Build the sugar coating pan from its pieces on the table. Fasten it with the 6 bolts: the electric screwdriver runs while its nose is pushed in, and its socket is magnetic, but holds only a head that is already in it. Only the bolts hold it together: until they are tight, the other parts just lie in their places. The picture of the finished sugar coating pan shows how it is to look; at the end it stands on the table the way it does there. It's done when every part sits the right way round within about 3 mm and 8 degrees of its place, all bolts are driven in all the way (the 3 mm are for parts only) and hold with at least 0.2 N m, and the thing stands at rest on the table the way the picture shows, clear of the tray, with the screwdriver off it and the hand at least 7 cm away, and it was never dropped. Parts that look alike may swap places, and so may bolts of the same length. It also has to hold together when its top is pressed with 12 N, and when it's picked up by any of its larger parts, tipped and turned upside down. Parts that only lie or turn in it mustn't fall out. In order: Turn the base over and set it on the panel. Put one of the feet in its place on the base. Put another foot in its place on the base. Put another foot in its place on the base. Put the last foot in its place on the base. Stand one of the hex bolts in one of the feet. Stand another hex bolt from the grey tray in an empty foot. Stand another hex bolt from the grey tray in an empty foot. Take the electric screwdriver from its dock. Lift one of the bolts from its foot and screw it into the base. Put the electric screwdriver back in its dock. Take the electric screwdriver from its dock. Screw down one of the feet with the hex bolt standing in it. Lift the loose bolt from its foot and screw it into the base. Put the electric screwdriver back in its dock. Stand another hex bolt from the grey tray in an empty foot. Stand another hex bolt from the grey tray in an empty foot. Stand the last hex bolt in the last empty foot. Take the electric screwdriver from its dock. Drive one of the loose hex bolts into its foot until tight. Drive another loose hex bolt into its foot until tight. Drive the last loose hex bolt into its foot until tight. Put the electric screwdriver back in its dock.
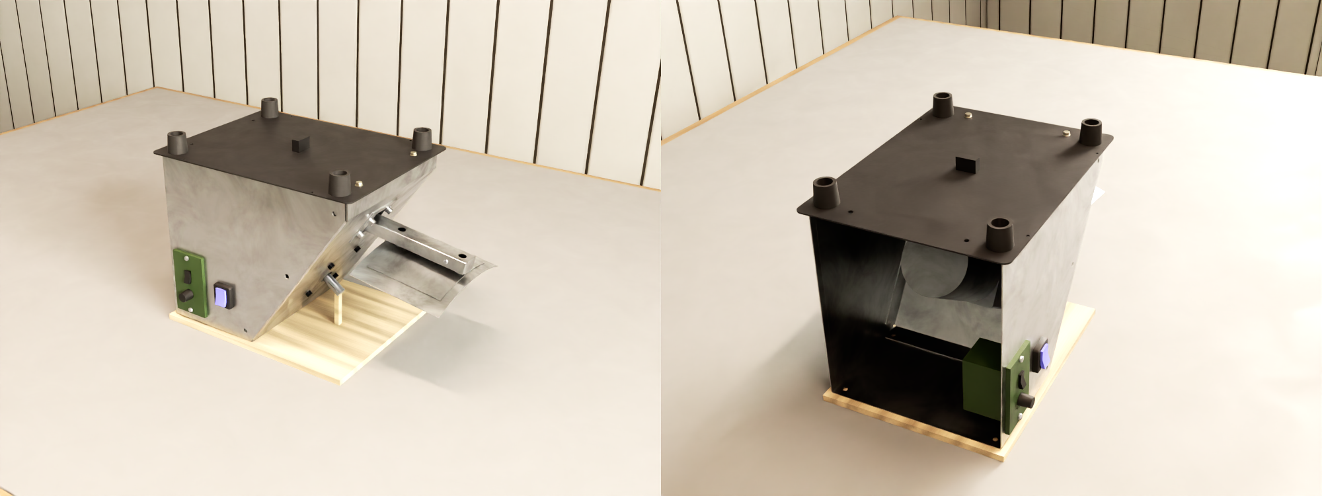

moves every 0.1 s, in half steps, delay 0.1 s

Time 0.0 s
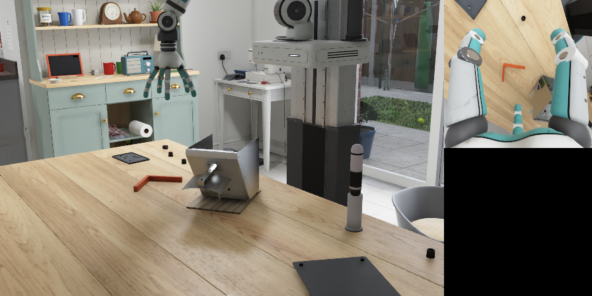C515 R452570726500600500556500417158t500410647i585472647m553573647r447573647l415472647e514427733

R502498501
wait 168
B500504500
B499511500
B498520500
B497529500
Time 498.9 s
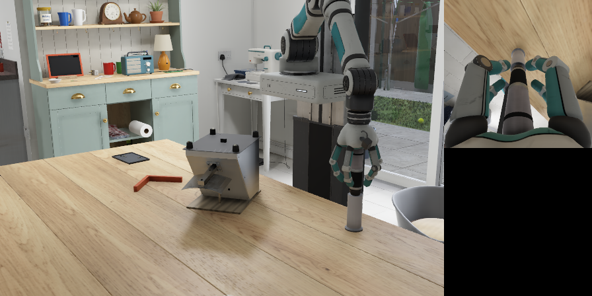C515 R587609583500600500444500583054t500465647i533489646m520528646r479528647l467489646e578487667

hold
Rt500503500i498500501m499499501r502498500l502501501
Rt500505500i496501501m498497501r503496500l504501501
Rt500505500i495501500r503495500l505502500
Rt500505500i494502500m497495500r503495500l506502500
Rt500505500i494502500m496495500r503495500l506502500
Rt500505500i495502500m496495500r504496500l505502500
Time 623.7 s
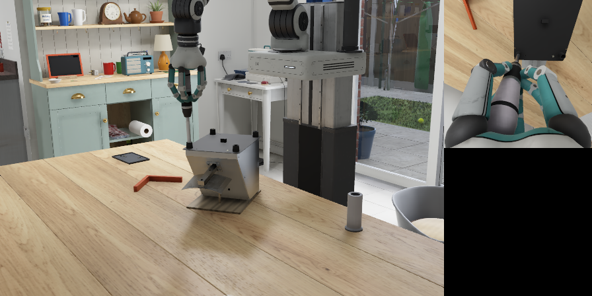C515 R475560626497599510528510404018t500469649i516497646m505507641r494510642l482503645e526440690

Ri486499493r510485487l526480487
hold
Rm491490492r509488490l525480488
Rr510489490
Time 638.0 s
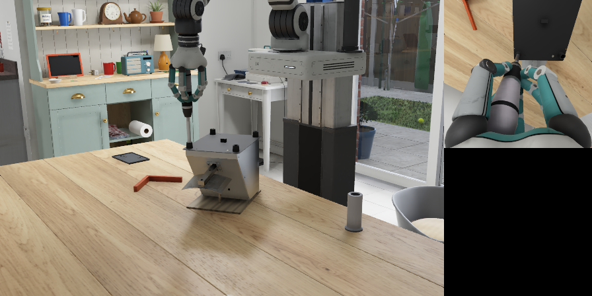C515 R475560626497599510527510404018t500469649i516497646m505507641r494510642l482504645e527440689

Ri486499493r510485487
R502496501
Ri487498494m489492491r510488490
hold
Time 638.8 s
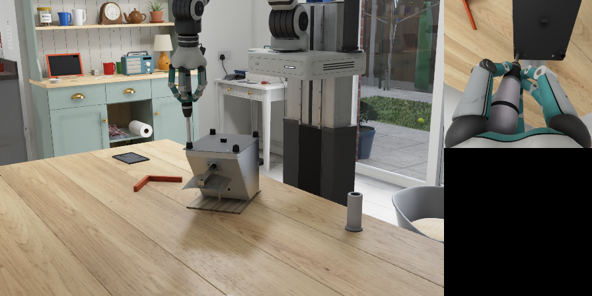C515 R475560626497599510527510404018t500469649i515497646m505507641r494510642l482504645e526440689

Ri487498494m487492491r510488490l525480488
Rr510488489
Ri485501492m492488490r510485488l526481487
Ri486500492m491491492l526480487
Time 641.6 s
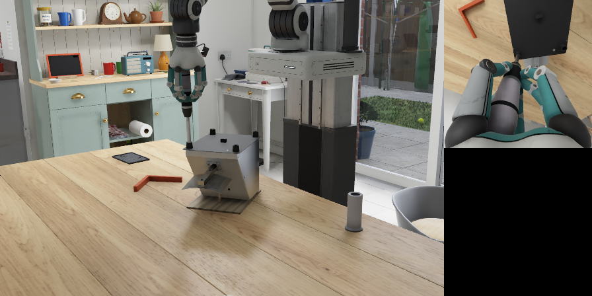C515 R475560626498599510517510402018t500469649i515497646m505507641r494510642l482504645e526441689

R502496504500486500500
R501496503i487498494r510488490
Rm489492492
Rm489492491
Ri486499493m488493491r510485487
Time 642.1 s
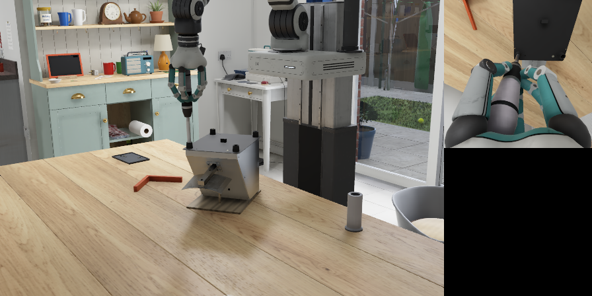C515 R475560626497599510527510404018t500469649i516497646m505507641r494510642l482504645e526440689

hold
hold
Ri487497494r510488490
R502496504497490501500i486499492m491488489r510489490
R504496505497468501500i486499493m491488490
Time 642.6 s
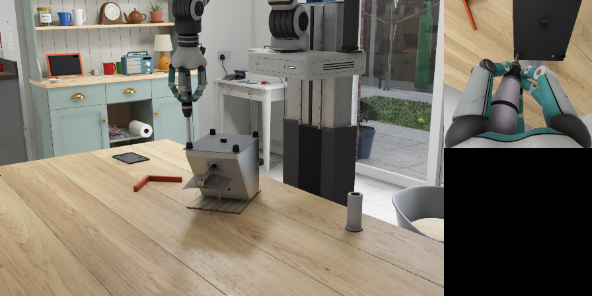C515 R475560626497599510527510404018t500469649i515497646m505507641r494509642l482504645e527440689

R505496506500450500500m491492492r510485487
R505498506500442500500
R505498506500444500500i487498493r509488490
R504496508500450500500l525480488
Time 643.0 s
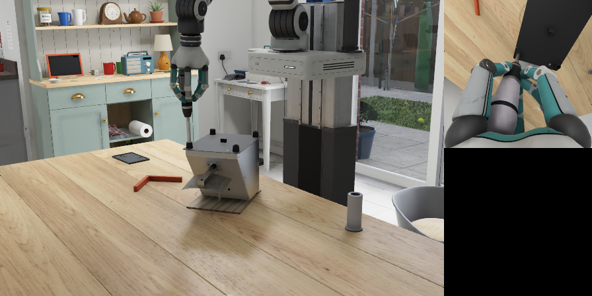C515 R476560627494600508556510418018t500469649i515497646m505507641r494509642l482503645e528439691

R504496505m490492492r510488490
R502498501498510499500
R498498499498542499500m489493492
R495498497500562500500
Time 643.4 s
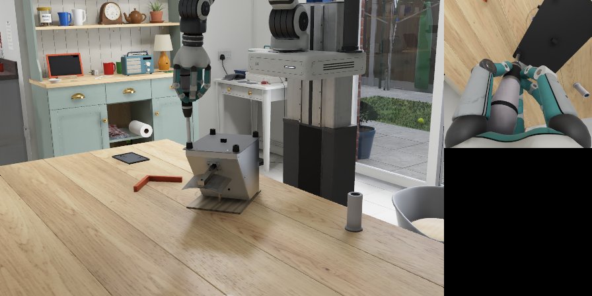C515 R476560627493600507570510429018t500469649i515497645m505507641r494510642l482504645e529438691

R492498497500572500500r510485488l526480487
R494498498500574500500
R493496500500574500500m489493492
R492496502498574499500i487497494r510488489
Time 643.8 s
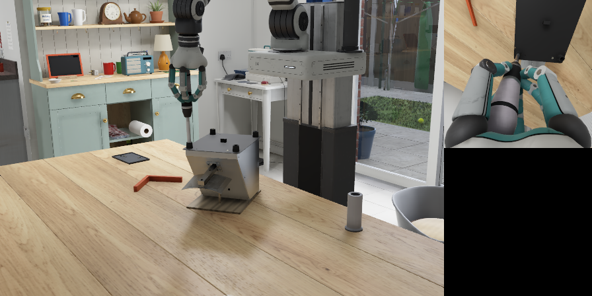C515 R475560626497599510527510404018t500469649i515497645m505507641r494509642l482503645e526440689

R492498502497568501500m488493491
R493498503499558502500
R498498503500532500500i487498493r510485487
R502498501498494499500i485501492m491488490l526481487
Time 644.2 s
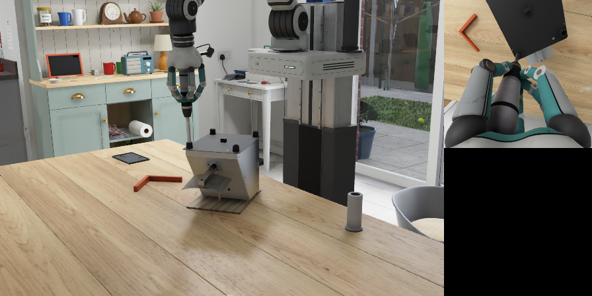C515 R473560626501599510477510403018t500469649i515497645m505507641r494510642l482504645e524442688

R506498502497464501500
R507498505497448501500i486498493m492492492r509489490l525480487
R507496505500442500500m491492492
R507496505500442500500
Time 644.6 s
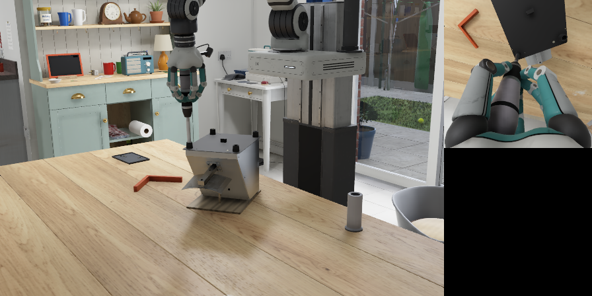C515 R474560626500600510496510401018t500469649i515497645m505507641r494509642l482503645e525441689

R507496505498454499500m490492492
R504496505497478501500m490493492r510485488
hold
R501496503500500500500i487497494r509488490l525480488
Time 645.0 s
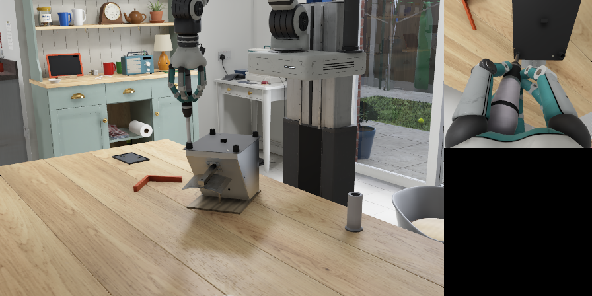C515 R475560626497600509527510404018t500469649i515497645m505507641r494509642l482504645e526440690

Rm489493492r510488490
hold
Ri486498493r510485488l526480487
Ri485501492m491488490l526481487
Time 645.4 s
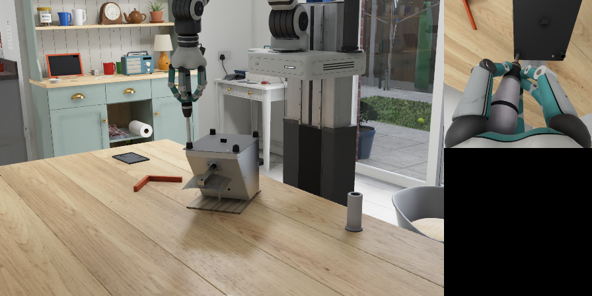C515 R475560626497599510527510404018t500469649i515497645m505507640r494510642l482504645e526440689

hold
Ri486498493m491491492r509489491l525480488
hold
Rm490492492
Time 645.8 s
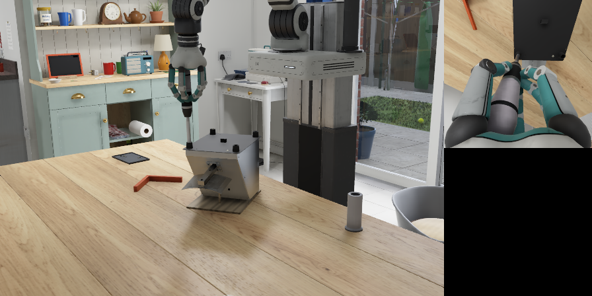C515 R475560626497599510527510404017t500469649i515497645m506507640r495509642l483503645e526440689

hold
Rr509489490
Rm490493492r510485488
Rm489493492
Ri487498494m489492492r509488490
Ri486499493m491488490r510489490
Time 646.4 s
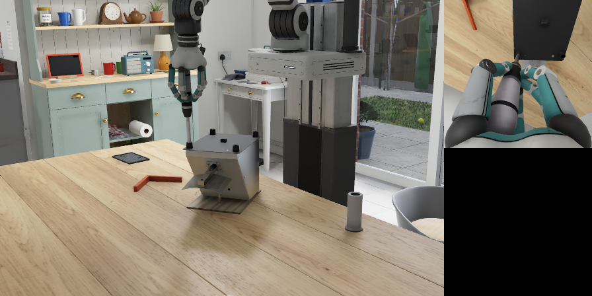C515 R475560626497599510527510404018t500469649i515497645m505507641r494509642l482503645e526440689

hold
Rm491492492r510485488
Rm490493492
Ri487498494m490492492r509488490
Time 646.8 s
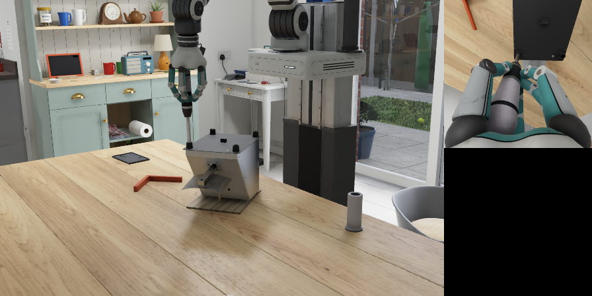C515 R475560626497599510527510404017t500469649i515497646m506507641r495509642l483503645e526440689

hold
Rm490492492
Rm489492492r510488490
Rm489492491
Ri486499493m489493491r509485487
Rm488493491
Ri487498494r510488490
Ri486499493m491488490r510489491
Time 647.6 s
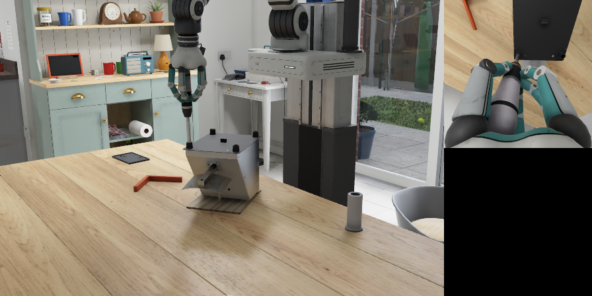C515 R475560626497599510527510404017t500469649i515497646m505507640r494509642l482503645e526440689

Rr510489490
Rm491492493r510485488
hold
Ri487498493m490492492r509488490
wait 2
Rr510488490
Rm489492492
hold
Rm489493491r509485487l526480487
Rm488493491
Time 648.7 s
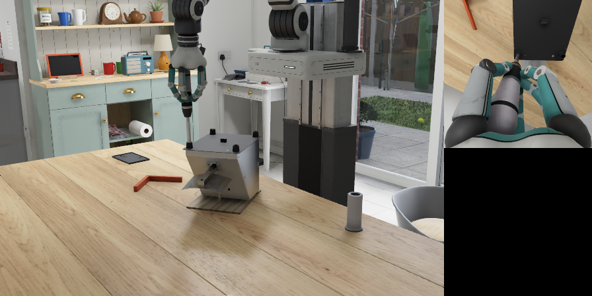C515 R475560626497599510527510404017t500469649i515497645m505507640r494509642l482503645e526440689

Ri487498494r510488490l525480488
hold
Ri486499493m491488490r510489491
Ri485501492r510485488l526481487
Ri486499493m491492493l525480488
R499496502i487498494r509488490
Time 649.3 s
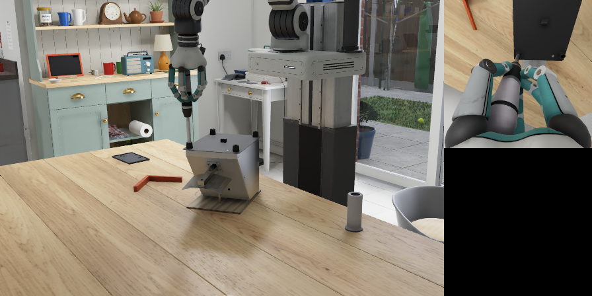C515 R475560626497599510527510404017t500469649i515497645m506506640r495509642l483503645e526440689

Rm490493492
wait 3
Rm489493492r510488490
hold
Ri485501492m491488490r509485488l526481487
hold
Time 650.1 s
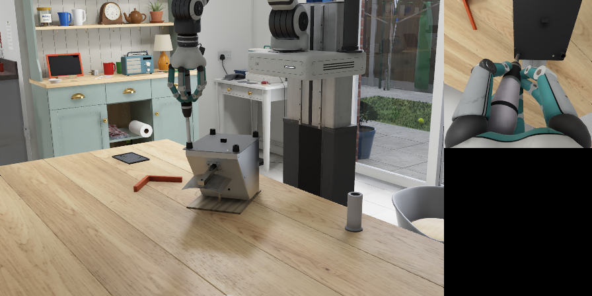C515 R475560626497599510527510404018t500469649i515497646m505507641r495509642l482503645e526440689

R502496504499490502500i486498493m491492492r509488490l525480488
R505496503497470501500
R507496505498452499500
R505498506500442500500
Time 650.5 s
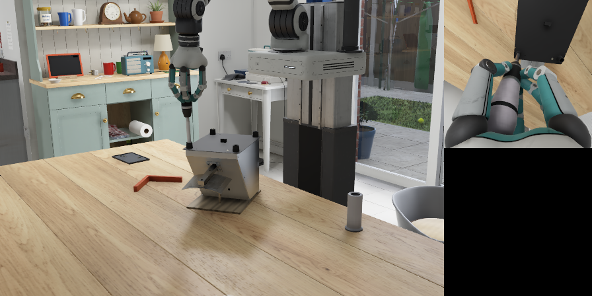C515 R475560626496600509541510409017t500469649i515497646m505507641r495509642l482503645e527440690

R505498506499444502500i487497493m490493492
R504498508500450500500
R503496507500470500500r510488489
R501496503498506499500
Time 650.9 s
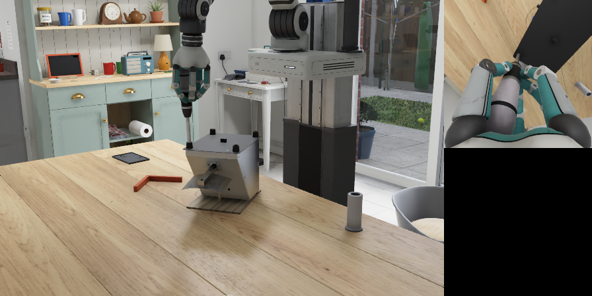C515 R476560627493599507573510432017t500469649i515497645m505507640r495509642l482503645e528438691

R498496499498540499500i485501492m491488490r509485487l526481486
R494496498500562500500r509485488l526481487
R494496498499570502500i486498494m491492493r509489491l525480488
R494496498499574502500
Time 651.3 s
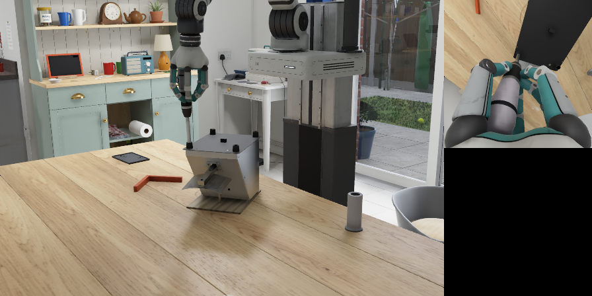C515 R475560626495599509548510413017t500469649i515497645m506506640r495509642l483503645e528439690

R493496500498574499500
R492498502498574499500i486499492m490493492r509485487
R492498502500570500500l525480487
R493496503500558500500i487498493r509488490l525480488
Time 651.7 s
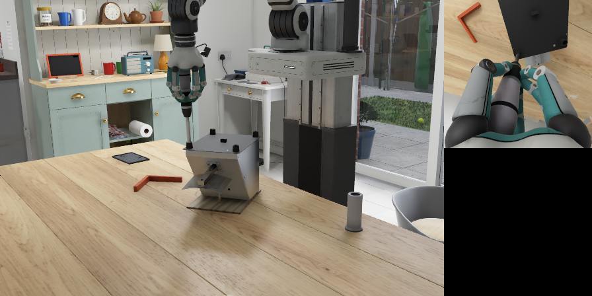C515 R474560626500600510494510401017t500469649i515497646m506506641r495509642l482503645e525441689

R496496502497536501500i487497494
R502496504497500501500m489493492
R505496503500468500500
R508496503500448500500i486498493r509485488l526480487
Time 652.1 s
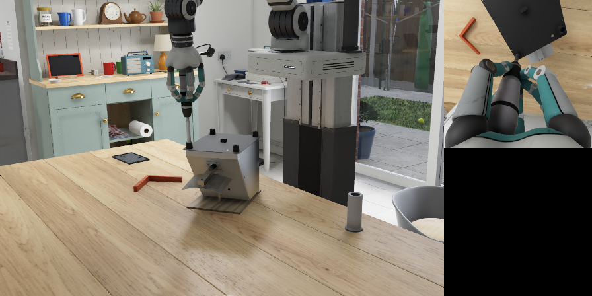C515 R473560626502600510479510403017t500469649i515497646m505507641r495509642l482503645e524442689

R508496503499442502500i485501492m491488490l526481487
R508496503499442502500i486499493r509490491l525480487
R507496505500452500500i487498493m491492492r509489491l525480488
R505496503498474499500
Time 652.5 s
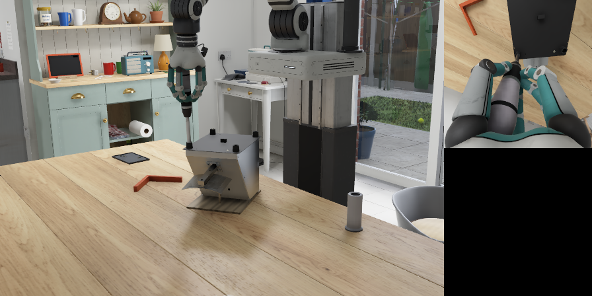C515 R475560626497599510524510404017t500469649i515497646m506506640r495509642l483503645e526441689

Ri486499493m490493492r509485488
hold
Ri487498494r509488490
Rm490492492
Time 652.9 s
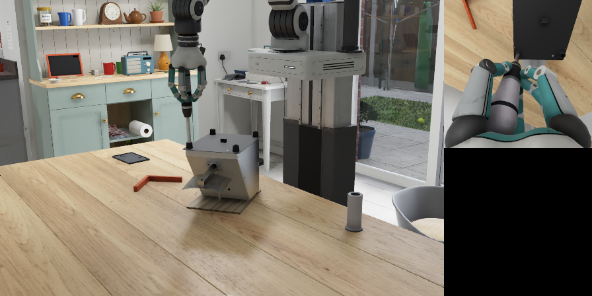C515 R475560626497600509527510404017t500469649i515497646m506506641r495509642l482503645e526440689

hold
Ri486499493m489493492r509485488l526480487
hold
Ri487498494r509488490l525480488
R502496504500486500500i486499493m491488490r510489490
R503496507500462500500
R504496508499446502500m491493492r509485487
R506496509499442502500r509485488
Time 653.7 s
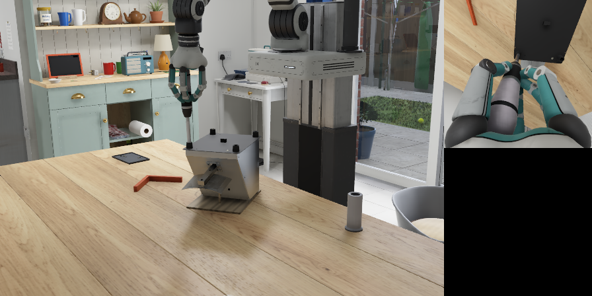C515 R475560626496599509539510409017t500469649i515497646m506506640r495509642l483503645e527440690

R507496507500446500500i487498493r509488490
R505496506500452500500i486499493m491489490r509489491
R502496504500480500500
R499496502498518499500i487498493m491492492r509489490
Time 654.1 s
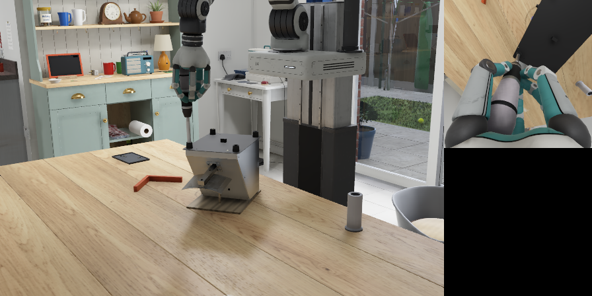C515 R476560627492599507572510432017t500469649i515497645m506506640r495509642l483503645e529438692

R497498498498548499500m490492492
R495498497500564500500i487498494
R494498498500572500500i487499493m490493492r509485488
R493496500500574500500
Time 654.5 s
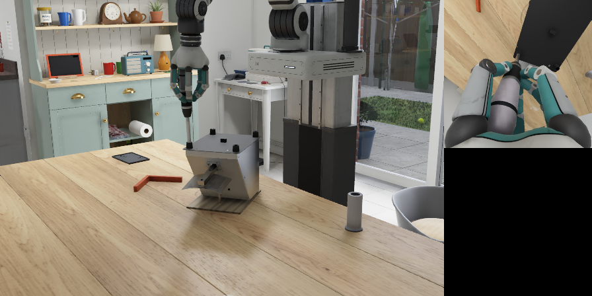C515 R475560626495600508550510414017t500469649i515497645m506506640r495509642l483503645e527439690

R493496500500574500500i487498494m489492492r509488490
R493496500497574501500i486500493m491489490r509489490
R493496503497568501500
R493498503500556500500m490492492r509485488
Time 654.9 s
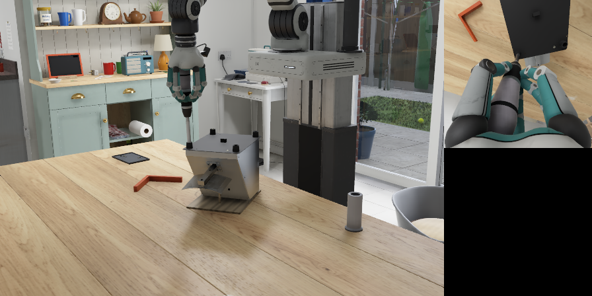C515 R474560626500600510491510401017t500469649i515497646m506506640r495509642l483503645e525442689

R497498501500526500500
R502496501498488499500i487498494r509488490
R508496503498458499500
R508496503499444502500m489492492
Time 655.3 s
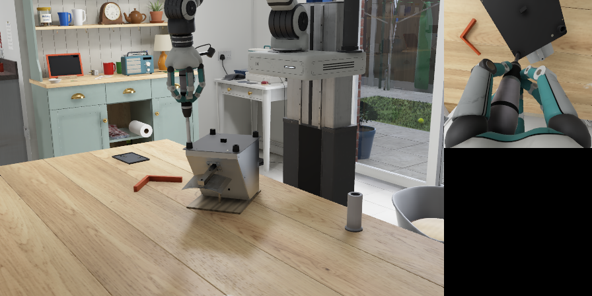C515 R473560625502599510478510403017t500469649i515497646m506506640r495509642l483503645e524442688

R508496503499442502500i487500493r509485488
R507496505498444499500i485501492m490488490l526481487
R505496506498458499500
Ri487498493m491492492r509488490l525480488
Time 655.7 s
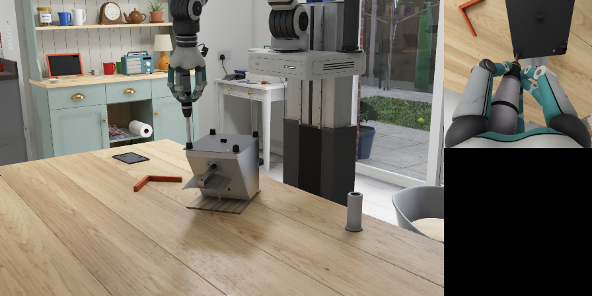C515 R475560626498599510519510402017t500469649i515497646m506506641r495509642l483503645e526441689

R502496501499496502500i487498494
Rm490493492
R501496503i487499493r509485488
Rl525480487
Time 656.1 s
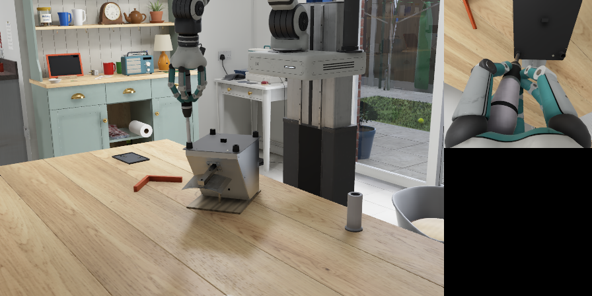C515 R475560626496599510528510404017t500469649i515497646m506506641r495509642l483503645e527440689

Ri487498494r509488490l525480488
hold
Rm489493492
Ri487499493r509485488l526480487
hold
R501490503i485501492m491489490l526481487
R501478503i487499493r509490491l525480487
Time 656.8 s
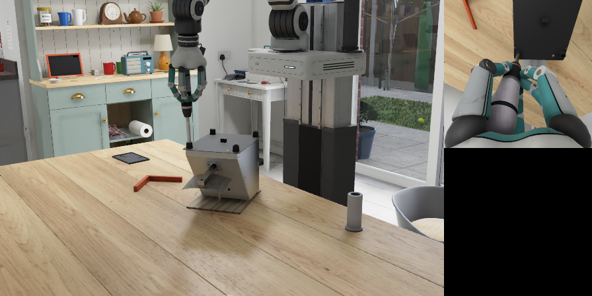C515 R475560626497599509527510404017t500469649i515497645m505506640r495509642l482503645e527440689

R501470503i487498494m491492492r509489491l525480488
R501470503
R500478500i487499493m490493492r509485488
R497488493
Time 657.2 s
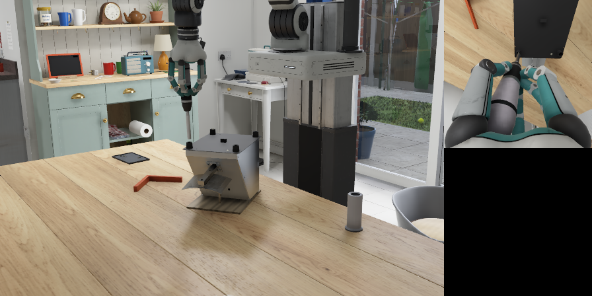C515 R475555626496600509527510404017t500469649i515497646m506506640r495509642l483504645e528439691

R495494489m489493492
R496496488i488498494r509488490
R497496491i486501492m491489490r509485488l526481487
R499496494
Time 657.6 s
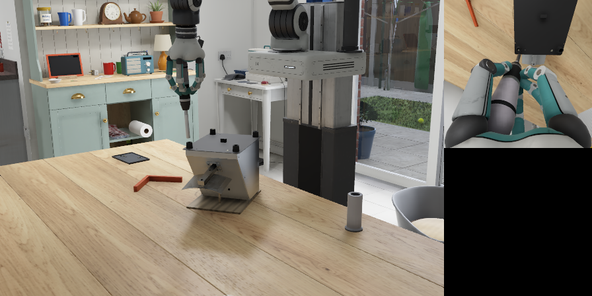C515 R474554623497600509527510404017t500469649i515497645m505506640r495509642l483503645e527440690

R498494499i487499493m491493493l525480487
Ri488498494r509489490l525480488
R499496502
Ri487499494m490493493r509485488
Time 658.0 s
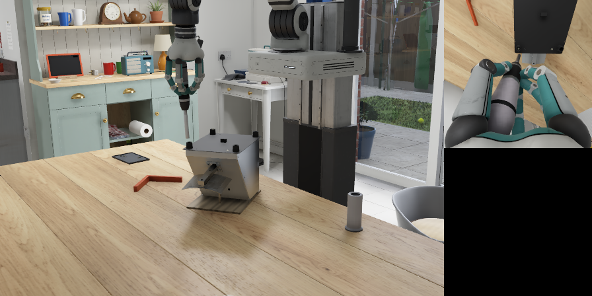C515 R473554622497600509527510404017t500469649i515497645m506506640r495509642l483503645e527440689

hold
Rm489493492
Ri487498494r509488490
Ri485501492m491489490r509485488l526481487
hold
Ri486499493m491493493l525480488
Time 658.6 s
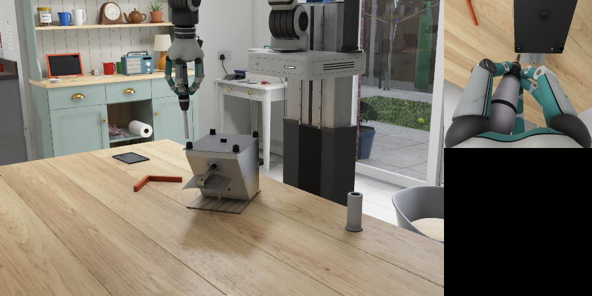C515 R473554622497600509527510404017t500469649i515497646m506506640r495509642l483503645e527441689

Ri487498494r509489491
Rr509489490
Rm490493493
Ri486499493r509485488
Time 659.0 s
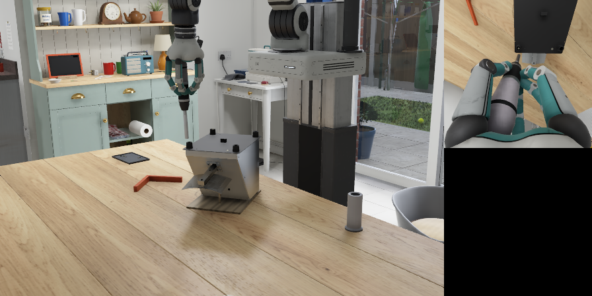C515 R473554622497600509527510404017t500469649i515497646m506506640r495509642l483503645e527441689

hold
Ri485501492m491489490l526481487
hold
Ri487498494m491493493r509489491l524480488
hold
Ri486499493m490494493r509485488l525480488
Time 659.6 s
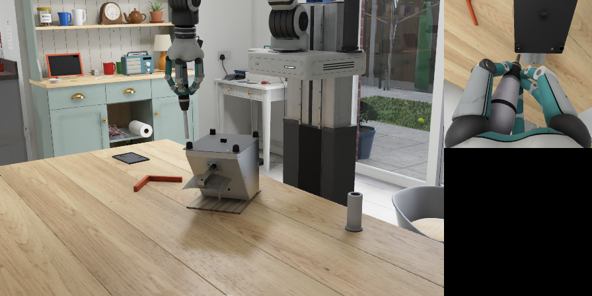C515 R473554622497600509527510404017t500469649i515497646m506506640r495509642l483503645e527441689

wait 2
Ri485501492m491489490l526481487
hold
Ri487498494m491493493r509489491l525480488
Rr509489490
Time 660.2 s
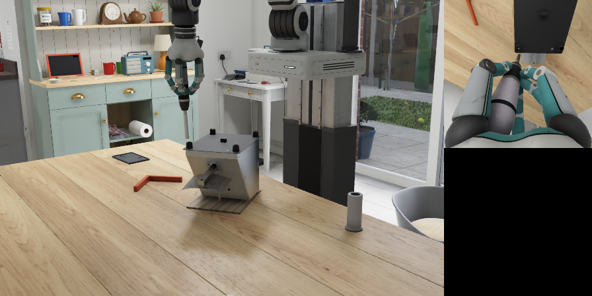C515 R473554622497600509527510404017t500469649i515497646m506506640r495509642l483503645e527441689

hold
Ri486499493m490493493r509485488
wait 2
Ri485501492m491489490l526481487
hold
Ri487498493m491493493r509489490l524480488
